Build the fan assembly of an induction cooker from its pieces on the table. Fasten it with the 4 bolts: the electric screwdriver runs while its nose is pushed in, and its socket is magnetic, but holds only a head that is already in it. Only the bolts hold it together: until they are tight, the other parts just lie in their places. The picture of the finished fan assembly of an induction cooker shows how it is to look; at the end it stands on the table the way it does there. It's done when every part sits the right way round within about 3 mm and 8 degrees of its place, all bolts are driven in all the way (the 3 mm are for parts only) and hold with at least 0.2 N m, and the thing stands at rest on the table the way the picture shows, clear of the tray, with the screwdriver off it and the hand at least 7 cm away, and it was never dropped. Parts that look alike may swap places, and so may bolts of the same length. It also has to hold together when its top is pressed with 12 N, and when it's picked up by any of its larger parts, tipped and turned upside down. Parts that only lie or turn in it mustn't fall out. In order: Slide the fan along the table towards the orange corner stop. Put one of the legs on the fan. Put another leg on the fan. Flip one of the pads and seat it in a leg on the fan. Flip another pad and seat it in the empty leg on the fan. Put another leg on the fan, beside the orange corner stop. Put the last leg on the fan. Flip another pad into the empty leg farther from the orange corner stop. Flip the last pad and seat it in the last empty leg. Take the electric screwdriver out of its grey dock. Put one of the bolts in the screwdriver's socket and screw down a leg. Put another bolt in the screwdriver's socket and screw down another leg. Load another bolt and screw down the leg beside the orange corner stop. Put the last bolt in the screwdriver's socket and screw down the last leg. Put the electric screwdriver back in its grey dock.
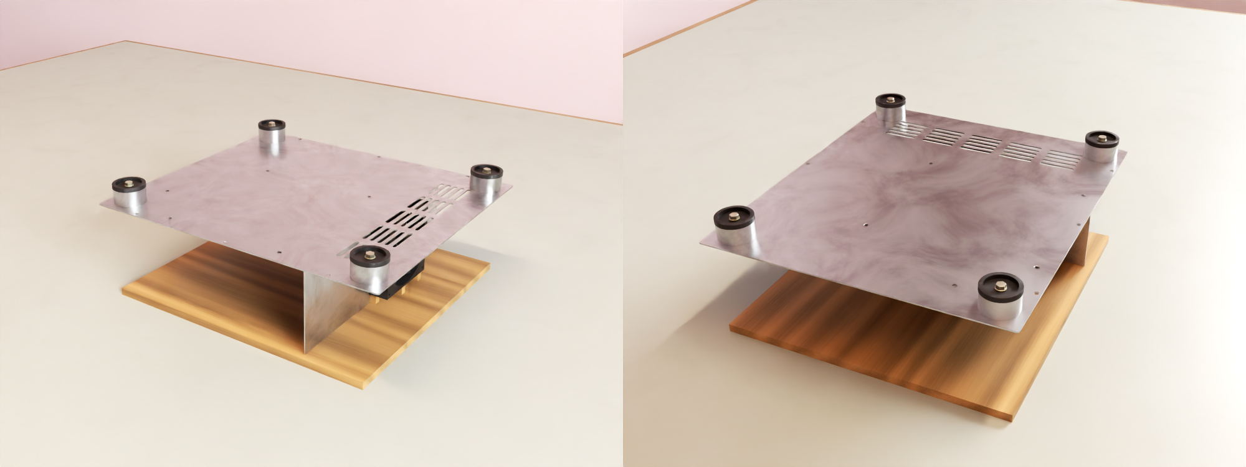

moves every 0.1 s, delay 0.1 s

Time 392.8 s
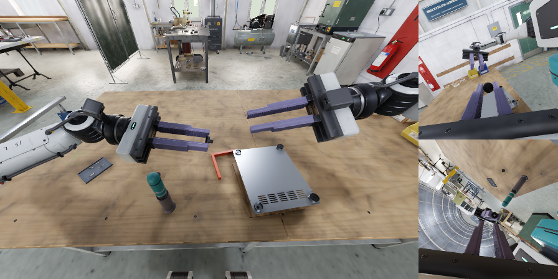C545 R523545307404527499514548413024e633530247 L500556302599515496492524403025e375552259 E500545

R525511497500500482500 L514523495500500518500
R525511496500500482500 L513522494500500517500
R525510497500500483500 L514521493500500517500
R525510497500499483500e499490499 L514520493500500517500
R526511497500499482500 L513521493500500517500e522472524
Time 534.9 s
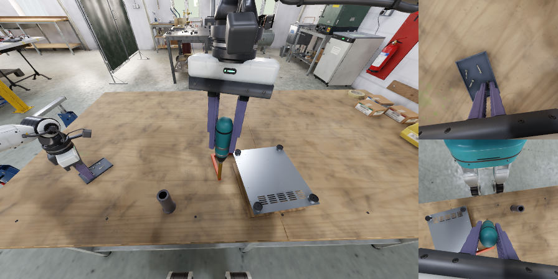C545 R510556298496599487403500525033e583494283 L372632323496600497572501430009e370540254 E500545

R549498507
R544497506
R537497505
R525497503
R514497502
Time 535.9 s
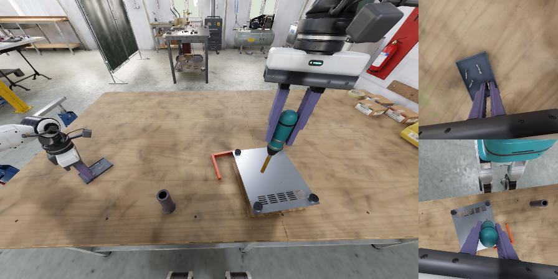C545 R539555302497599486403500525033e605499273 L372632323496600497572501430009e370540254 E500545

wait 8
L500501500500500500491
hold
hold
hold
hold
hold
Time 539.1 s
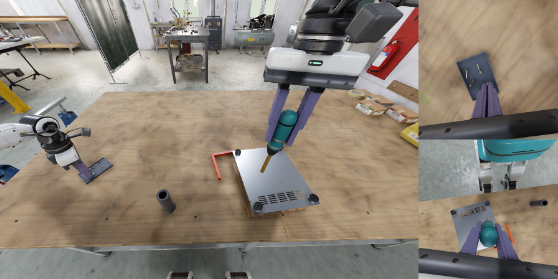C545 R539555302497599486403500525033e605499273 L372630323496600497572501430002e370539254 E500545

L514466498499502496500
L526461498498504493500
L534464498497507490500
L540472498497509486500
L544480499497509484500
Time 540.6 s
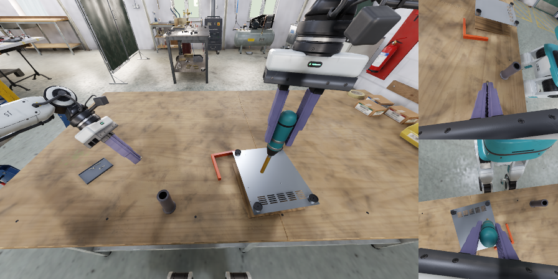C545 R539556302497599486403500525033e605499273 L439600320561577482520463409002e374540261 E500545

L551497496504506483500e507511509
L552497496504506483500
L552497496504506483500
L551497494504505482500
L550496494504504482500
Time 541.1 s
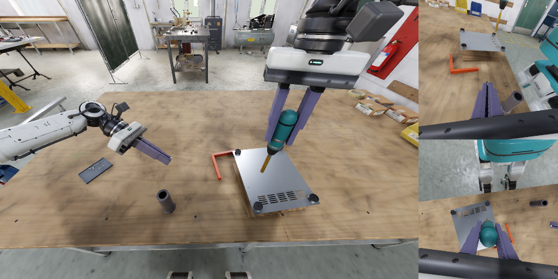C545 R539555302497599486403500525033e605499273 L468597318580556478496467406002e379547267 E500545

L549496494505504483500
L550497494506504483500e517521509
L550498493506503483500
L550499492505502483500
L549498492505501483500
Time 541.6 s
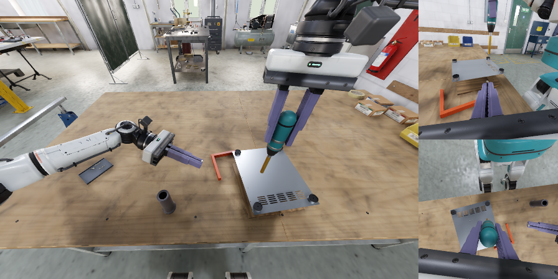C545 R539556302497599486403500525033e605499273 L496596314592529475480481404002e388560272 E500545

L549498492506501483500
L549499491506501484500
L550500489505500486500e532528503
L548500489503499490500
L544501490502499494500
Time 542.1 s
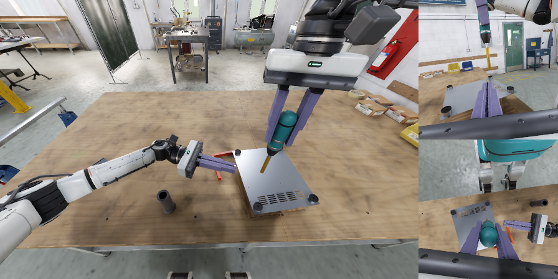C545 R539555302497599486403500525033e605499273 L524596309597504475475497403002e404577274 E500545

L536500492
L527500493
L517500495500500500500
L509501497
hold
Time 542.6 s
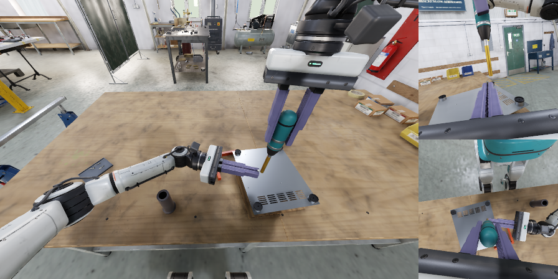C545 R539555302497599486403500525033e605499273 L539596306597500475475500403002e416582276 E500545

L501500499
hold
L500500500
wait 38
R500500501
R500500502
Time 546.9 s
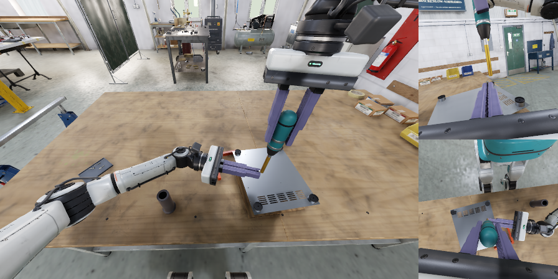C545 R539555302497599486403500525033e605499273 L540596305597500475475499403002e417583276 E500545

R500501504
R500502505
R500504505
R500504505
R499503503 L500499500
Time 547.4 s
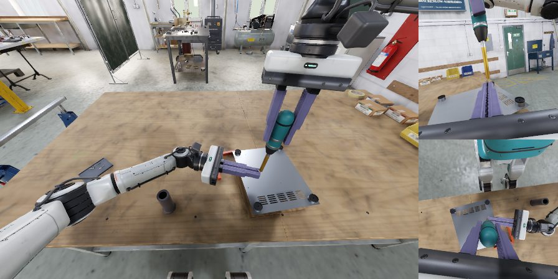C545 R539557304497599486403500525033e604500274 L540596305597500475475499403002e417583276 E500545

R499502501
R500502500
R500502500
R500503500
L500499500500500499509
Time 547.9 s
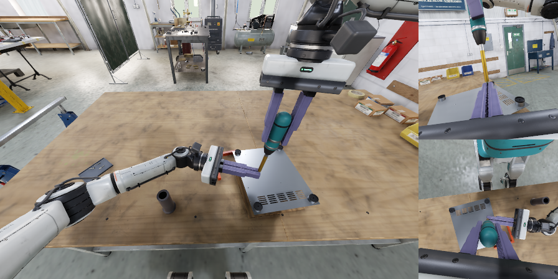C545 R539558305497599486403500525033e604501275 L540596305597501475475499403003e417582276 E500545

L500498500
R501501499500497500500
R501501499500490500500
R501501500500483500500
R501501500500481499500
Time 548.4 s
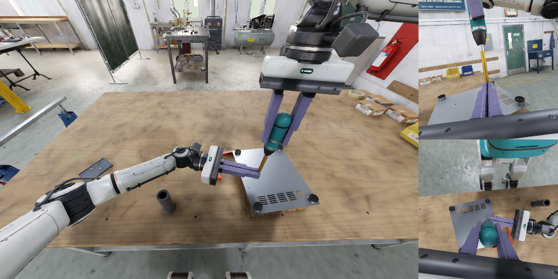C545 R539559305497599486402500519033e604501275 L540596305597500475475500403003e417582276 E500545

R501501500500481499500
R500501500501480500500
R500500500500480500500
R500500500500481500500
R500500501500481500500
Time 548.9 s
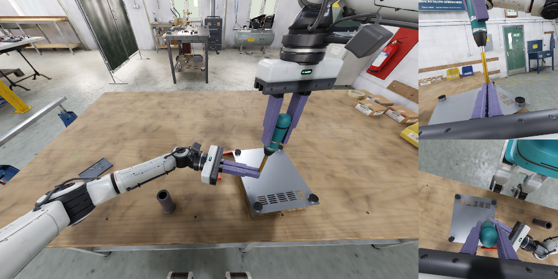C545 R539559305504599486402501481033e602503278 L540596306597500475475500403003e417583276 E500545

R500500500501481500500
R500500500501481501500
R501500501500481501500e499500501
R501500501500481500500
R500500501501482500500
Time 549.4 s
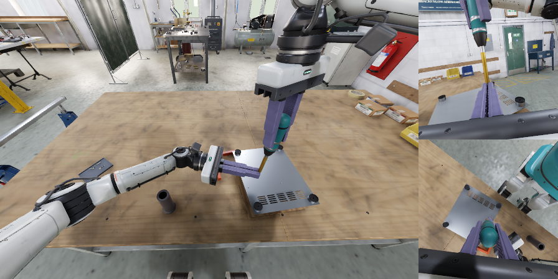C545 R540559305508599488415500447033e600504280 L540596306597500475475500403003e417583276 E500545

R500501500501481500500e498494498
R500501500501481500500e498491496
R500500500501487500500
R500500500500502500500
R499500500500512500500
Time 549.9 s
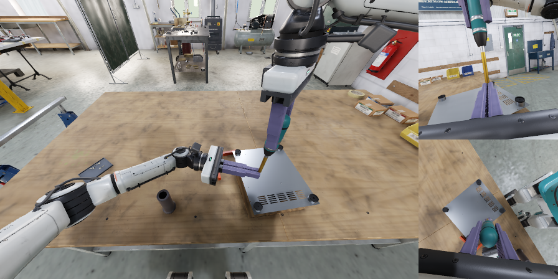C545 R540559305512599491437501422033e599502279 L540596306597500475475500403003e417583276 E500545

R499500500501509500500
hold
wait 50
L500500499500500500523
hold
hold
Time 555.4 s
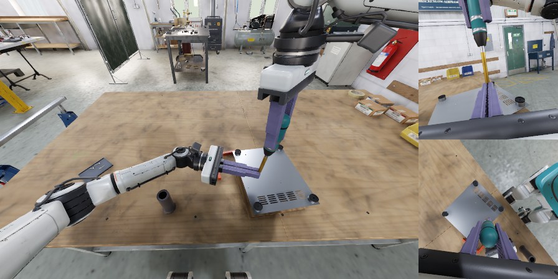C545 R540559305511599490429501430033e599501279 L540596305597500475475500403003e417583276 E500545

hold
L500499500
hold
hold
R500497500 L496501501
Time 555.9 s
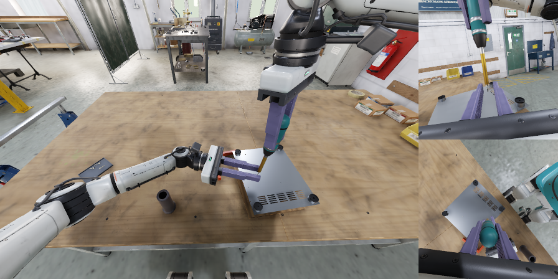C545 R539560305511599491429501430033e599501279 L540596305597500475475500403026e417582276 E500545

R500494500 L492501502500500500484
R499490500 L487501503
R499487500 L486501505500500502500
R500484499e498491496 L493503507502500508500
R501485496e499486492 L501506507504501513500
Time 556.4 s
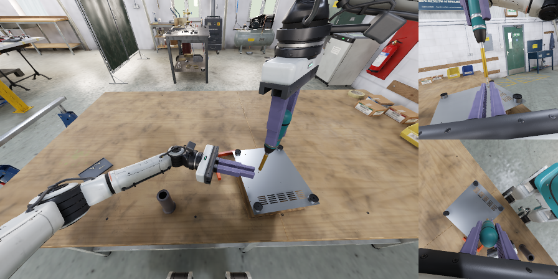C545 R539556305511599490429501430033e599500279 L535596307597501475475499403009e413582276 E500545

R501495486e504487489 L508508506504501516500e500470521
R502507476 L511508505504500517500
R502514474 L511508505505500517500
R501517475 L511508505505500517500
R499518476499499501500 L510507506505499517500
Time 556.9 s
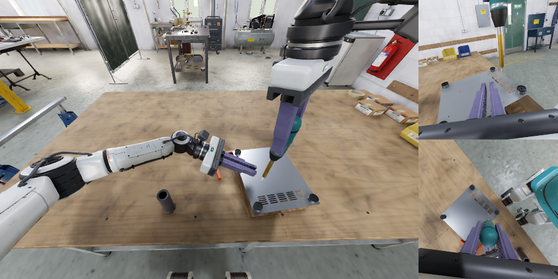C545 R540556297511599491429501430033e602496274 L539600310592531476475500403009e415566286 E500545

R499517476e508502495 L509507505505500517500
R500515478 L508506504504500515500
R501512481 L507505505503500513500
R500508487500500500500 L506504504502500509500
R500504492 L506503503502500505500
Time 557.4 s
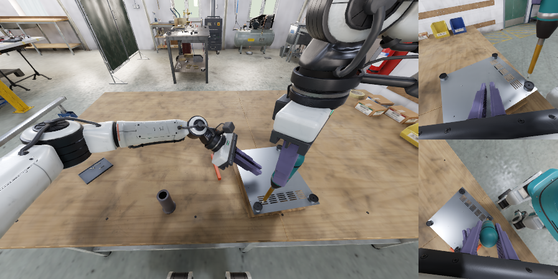C545 R540566284510599491430501429033e606498272 L544604313579558479475500403009e425548295 E500545

hold
hold
hold
hold
hold
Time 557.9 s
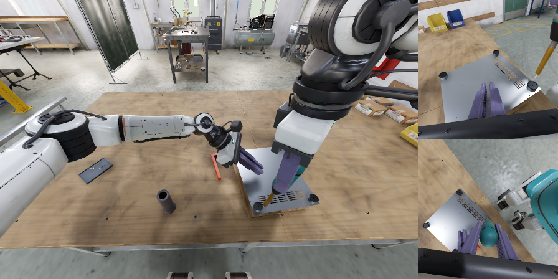C545 R540567282510599491430501429033e607499272 L545604314576562480475500403009e428546296 E500545

hold
hold
hold
hold
hold
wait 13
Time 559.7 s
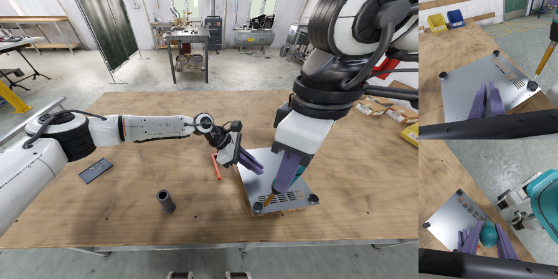C545 R540567282510599491430501429033e607499272 L545604314576562480475500403009e428546296 E500545

hold
hold
hold
hold
hold
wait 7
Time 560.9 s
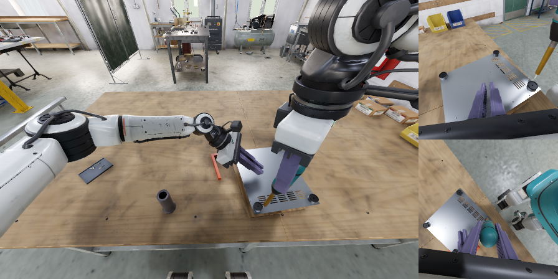C545 R540567282510599491430501429033e607499272 L545604314576562480475500403009e428546296 E500545

hold
hold
hold
hold
hold
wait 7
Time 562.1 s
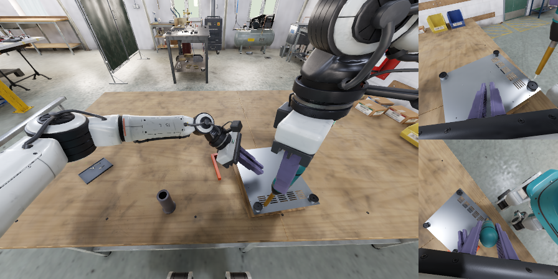C545 R540567282510599491430501429033e607499272 L545604314576562480475500403009e428546296 E500545

hold
hold
hold
hold
hold
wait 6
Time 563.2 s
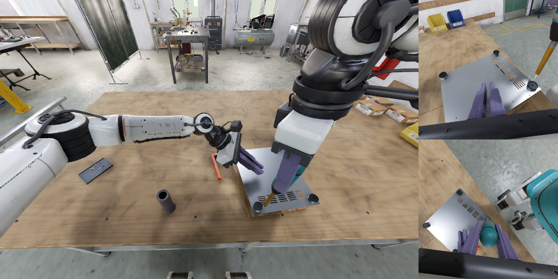C545 R540567282510599491430501429033e607499272 L545604314576562480475500403009e428546296 E500545

hold
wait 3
L500501500
R499500502 L500503499
R497501503 L501506498
R496501504 L501509498
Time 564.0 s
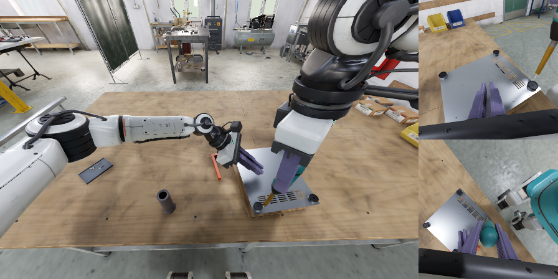C545 R540567283510599491430501429033e606499272 L545605314576562480475500403009e428546296 E500545

R496501504 L500510499
R496501503 L500509500
R496502503 L500507501
R498502502 L500505500
R499502500 L500504500
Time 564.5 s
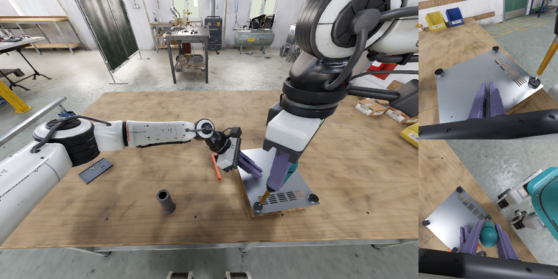C545 R538568285510599491430501429033e604499274 L546610313576561480475500403009e429549295 E500545

R500502499 L500504500
R500502500 L500505500
hold
R500500501 L499506500
hold
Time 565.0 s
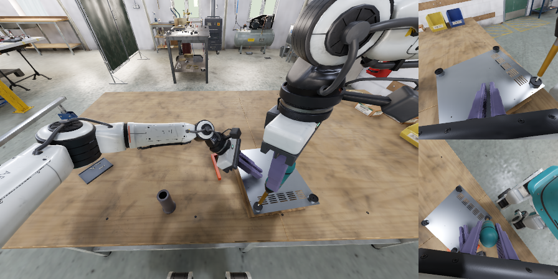C545 R538570285510599491430501429033e604500274 L546610314577561480475500403009e429550295 E500545

hold
hold
hold
hold
hold
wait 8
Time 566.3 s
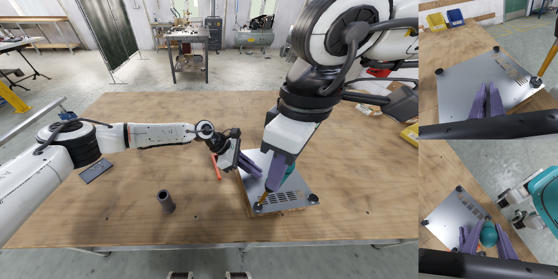C545 R538570285510599491430501429033e604500275 L546610314577561480475500403009e429551295 E500545

hold
hold
hold
hold
hold
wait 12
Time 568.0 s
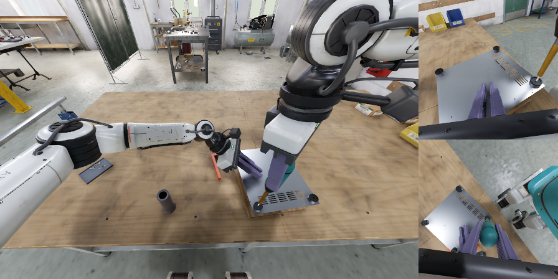C545 R538570285510599491430501429033e604500275 L546610314577561480475500403009e429551295 E500545

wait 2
R500500500
hold
R500500500
R500500500
R500501500
R501502500
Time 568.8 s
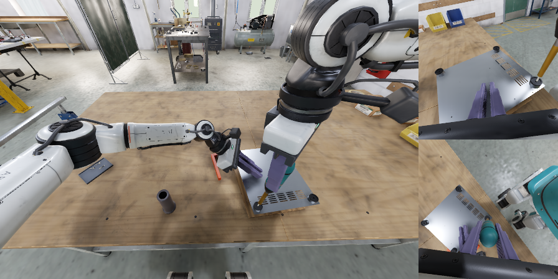C545 R538570285510599491430501429033e604500275 L546610314577561480475500403009e429551295 E500545

R501502501
R500502501
hold
R500500501
hold
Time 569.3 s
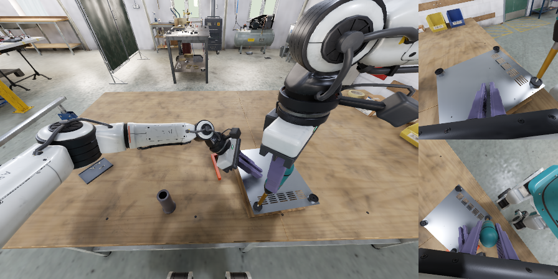C545 R538571285510599491430501429033e604500275 L546610314577561480475500403009e429551295 E500545

hold
hold
hold
hold
hold
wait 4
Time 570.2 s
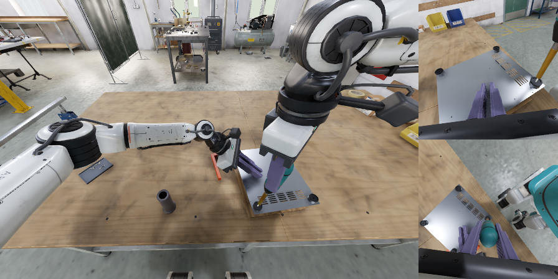C545 R538571285510599491430501429033e604500275 L546610314577561480475500403009e429551295 E500545

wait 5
R500500500
R500501500
R500501501
R500501501
R500502501
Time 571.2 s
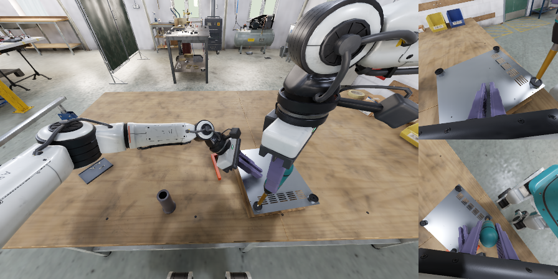C545 R538572285510599491430501429033e604500275 L546610314577561480475500403009e429551295 E500545

R500502500
R501501499
R501501499
R501501499
R501501500
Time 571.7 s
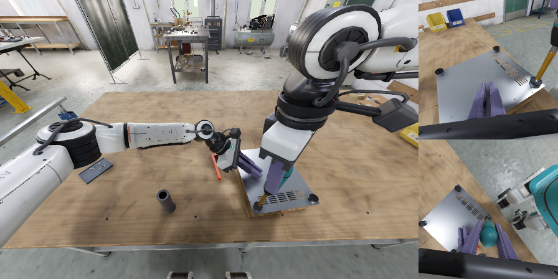C545 R538573284510599491430501429033e604501275 L546610314577561480475500403009e429551295 E500545

R501501501
R500502501
R500502500
R500501500
R500501500
